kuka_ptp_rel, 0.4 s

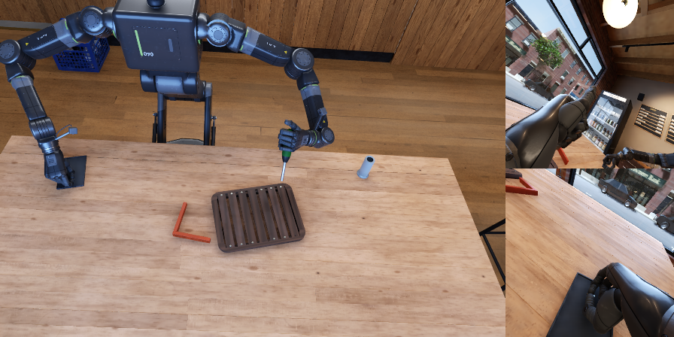R joints 42 69 -68 101 59 -31 32, 453 -309 757, -4 20 -98, 98 19 0, 0, tips 18 40 104, 19 54 106, 7 44 64, -10 41 57, -21 41 52. L joints 15 73 -37 64 17 93 126, 364 432 995, -13 -99 6, -84 8 -53, 0, tips 65 -95 79, 22 -33 65, 5 -30 62, -11 -27 56, -27 -39 72. Torso joints 283. Base. Camera 1212 330 1881, -61 3 -79, -2 100 6

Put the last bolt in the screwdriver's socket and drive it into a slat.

R: PTP_REL {A1 0.15, A2 0.77, A3 0.82, A4 1.40, A5 -1.06, A6 -1.23, A7 2.18}
R: GRIP(0.2)
R: SET_thumb({thumb_x -0.1, thumb_y 1.1, thumb_z 0.3})
R: SET_index({index_x 0.9, index_y -2.2, index_z -1.2})
R: SET_middle({middle_x 0.0, middle_y 1.0, middle_z -1.0})
R: SET_ring({ring_x -0.9, ring_y 0.7, ring_z -0.4})
